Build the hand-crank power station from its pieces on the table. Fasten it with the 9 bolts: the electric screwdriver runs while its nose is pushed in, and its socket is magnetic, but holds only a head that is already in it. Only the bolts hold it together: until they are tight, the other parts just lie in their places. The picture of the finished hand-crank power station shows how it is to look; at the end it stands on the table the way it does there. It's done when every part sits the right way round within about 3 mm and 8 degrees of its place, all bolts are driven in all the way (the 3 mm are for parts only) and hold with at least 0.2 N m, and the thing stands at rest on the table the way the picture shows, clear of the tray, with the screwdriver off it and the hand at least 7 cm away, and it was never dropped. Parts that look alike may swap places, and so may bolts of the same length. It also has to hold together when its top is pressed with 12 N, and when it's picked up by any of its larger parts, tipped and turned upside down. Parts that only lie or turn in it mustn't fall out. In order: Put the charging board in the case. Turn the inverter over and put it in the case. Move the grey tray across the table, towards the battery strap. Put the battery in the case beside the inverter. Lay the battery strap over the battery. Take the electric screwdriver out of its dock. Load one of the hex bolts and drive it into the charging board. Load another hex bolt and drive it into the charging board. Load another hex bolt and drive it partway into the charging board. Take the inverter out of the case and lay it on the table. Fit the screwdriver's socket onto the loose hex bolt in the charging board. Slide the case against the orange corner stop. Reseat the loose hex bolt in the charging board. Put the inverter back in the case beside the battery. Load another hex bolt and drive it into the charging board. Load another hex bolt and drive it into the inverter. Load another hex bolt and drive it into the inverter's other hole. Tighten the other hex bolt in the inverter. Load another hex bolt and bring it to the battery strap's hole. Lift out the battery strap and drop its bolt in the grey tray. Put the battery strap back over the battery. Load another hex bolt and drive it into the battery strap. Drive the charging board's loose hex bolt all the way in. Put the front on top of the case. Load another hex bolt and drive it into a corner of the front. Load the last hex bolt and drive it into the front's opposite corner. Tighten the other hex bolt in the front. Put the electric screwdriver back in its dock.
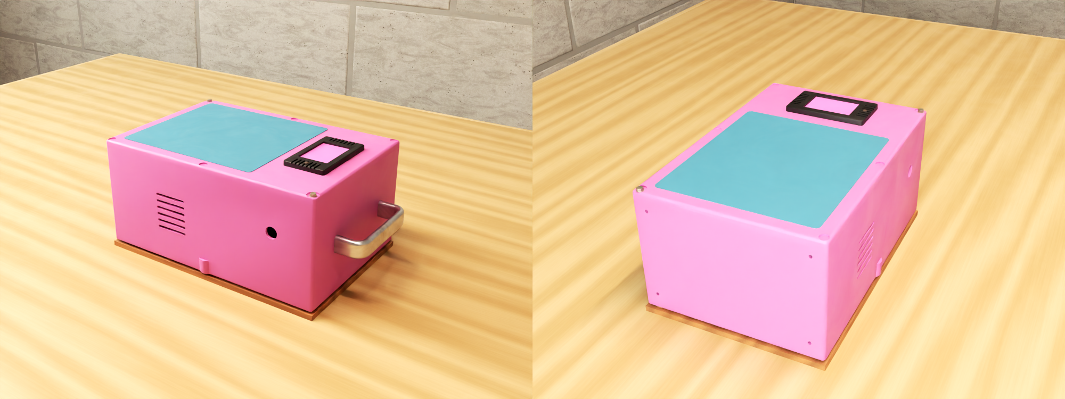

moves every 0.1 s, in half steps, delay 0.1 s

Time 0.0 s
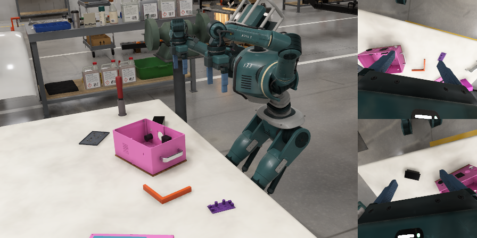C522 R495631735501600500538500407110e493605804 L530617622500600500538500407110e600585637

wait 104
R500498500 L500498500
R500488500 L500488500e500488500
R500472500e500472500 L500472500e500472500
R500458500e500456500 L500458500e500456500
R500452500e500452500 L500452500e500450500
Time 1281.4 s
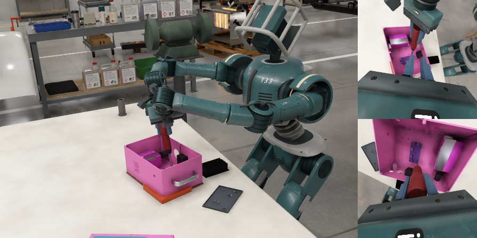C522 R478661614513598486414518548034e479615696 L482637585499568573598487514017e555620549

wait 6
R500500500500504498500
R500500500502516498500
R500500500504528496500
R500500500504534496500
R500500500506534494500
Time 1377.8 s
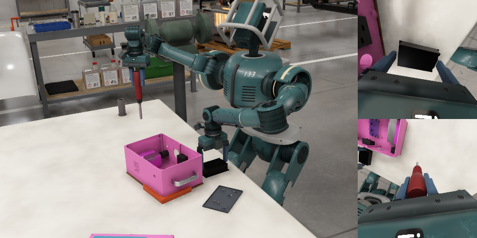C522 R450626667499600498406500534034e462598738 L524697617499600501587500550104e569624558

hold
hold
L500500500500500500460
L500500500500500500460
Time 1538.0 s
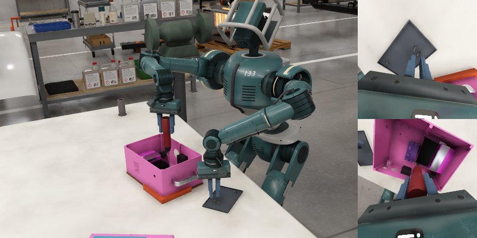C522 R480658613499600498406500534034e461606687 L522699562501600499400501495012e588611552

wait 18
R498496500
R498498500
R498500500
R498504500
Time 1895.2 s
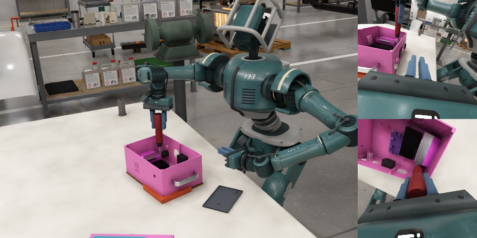C522 R471660630496600495406498534034e455623704 L531671597442509581581500558009e632637554

R523468467496500494500e507464476
R528476449494500490500
R530488437492500490500
R530500439492500490500
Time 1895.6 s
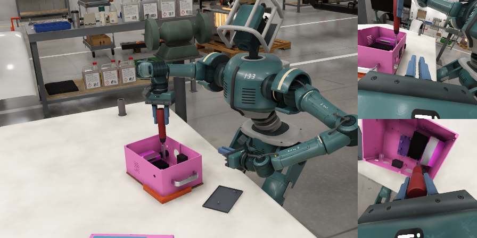C522 R476654624501600493406503534034e456618698 L531671597442509581581500558009e632637554

R522510455494500492500
R513516472
R504514488
R502510496
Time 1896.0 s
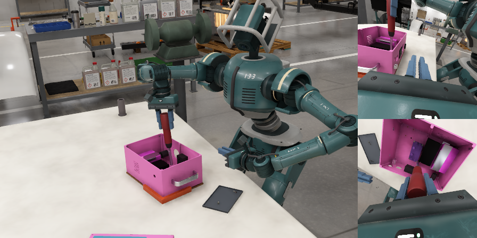C522 R480656614506599489406510533034e458619690 L531671597442509581581500558009e632637554

R500504500
hold
hold
hold
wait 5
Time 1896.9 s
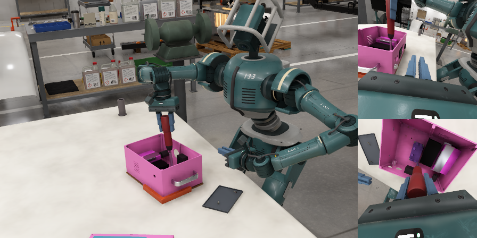C522 R481657613506599489406509533034e458620690 L531671597442509581581500558009e632637554

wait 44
R500500500
R502504498
R502508496
R502506496
R500504498
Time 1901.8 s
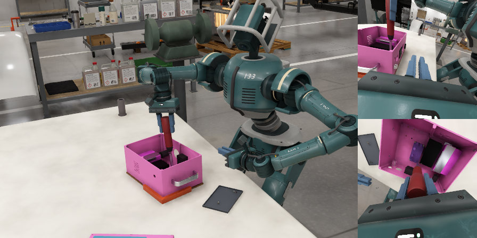C522 R481659613506599489406509533034e458621690 L531671597442509581581500558009e632637554

R500504500
R500504500
R502504500
R502504500
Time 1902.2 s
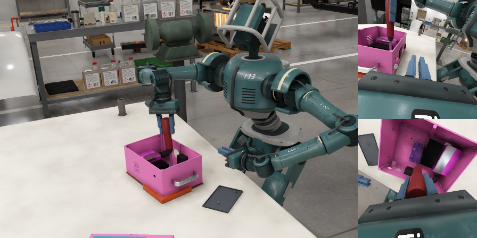C522 R481660612506599489406509533034e458621690 L531671597442509581581500558009e632637554

R502504500
R500506500
hold
R500506500
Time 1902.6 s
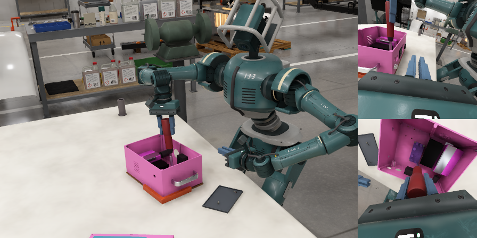C522 R481660612506599489406509533034e458622690 L531671598442509581581500558009e632637554

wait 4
R500506500
hold
R500508500
hold
R500508500
hold
hold
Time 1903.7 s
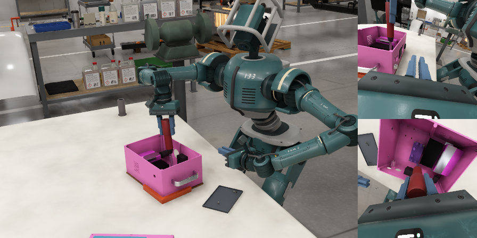C522 R481661612506599489406509533034e458622690 L531671598442509581581500558009e632637554

R500508498
R500508500500500500500
hold
R500508500
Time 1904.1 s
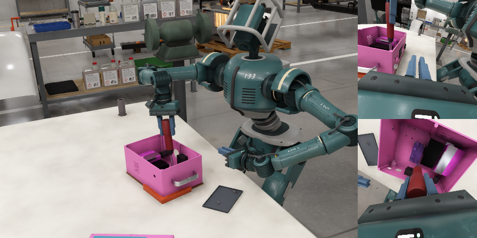C522 R481661612507599488406510533034e458622690 L531671598442509581581500558009e632637554

hold
hold
R500508500
hold
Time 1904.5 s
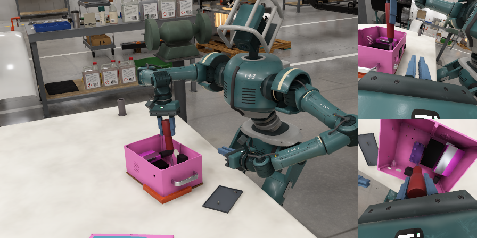C522 R481661612506599488406510533034e458622690 L531671598442509581581500558009e632637554

hold
hold
R500508500
hold
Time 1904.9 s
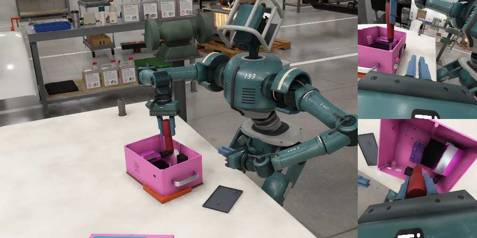C522 R481661612506599488406510533034e458622690 L531671598442509581581500558009e632637554

R500510500
hold
R498508500
hold
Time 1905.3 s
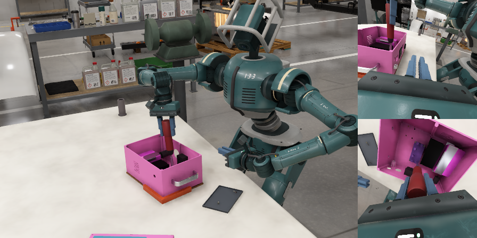C522 R481662612506599488406510533034e458622690 L531671598442509581581500558009e632637554

hold
R500508500
R500510500
hold
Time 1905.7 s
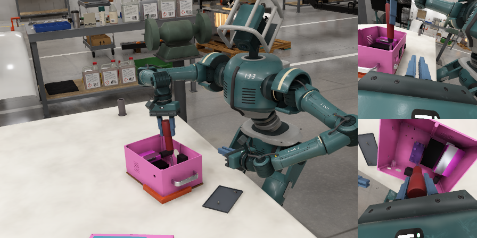C522 R481662612507599488406510533034e458623690 L531671598442509581581500558009e632637554

hold
hold
hold
hold
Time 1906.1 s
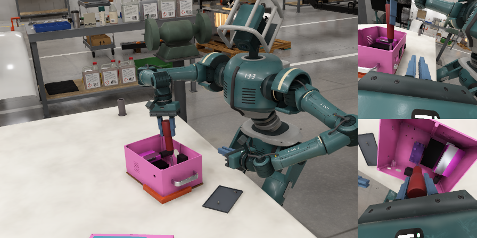C522 R481662612506599488406510533034e458623690 L531671598442509581581500558009e632637554

hold
hold
Re500524494
hold
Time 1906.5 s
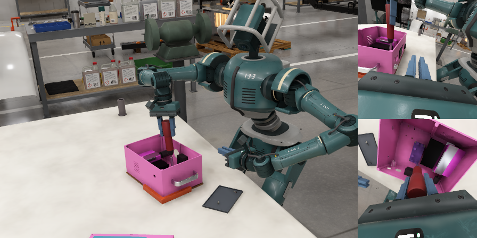C522 R481662612507599488406510533034e458623690 L531671598442509581581500558009e632637554

hold
hold
hold
R500508500
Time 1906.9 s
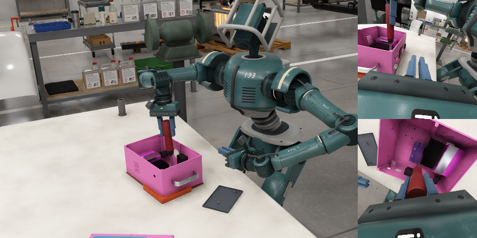C522 R481662612507599488406510533034e458625689 L531671598442509581581500558009e631636554

hold
hold
hold
R500510500
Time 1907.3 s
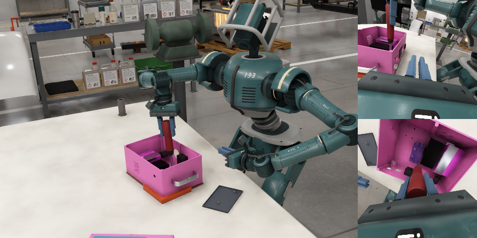C522 R481662612506599488406510533034e458625689 L531671598442509581581500558009e631636554

hold
hold
hold
hold
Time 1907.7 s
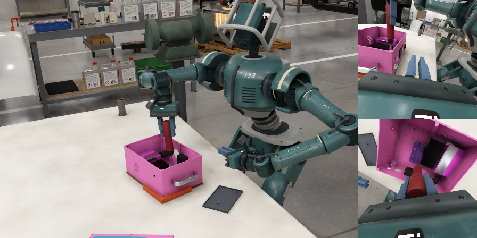C522 R481662612506599488406510533034e458625689 L531671598442509581581500558009e631636554

hold
hold
hold
hold
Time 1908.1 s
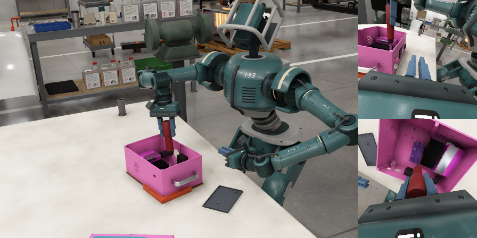C522 R481662612506599488406510533034e458626689 L531671598442509581581500558009e631636554

hold
hold
R500510500
hold
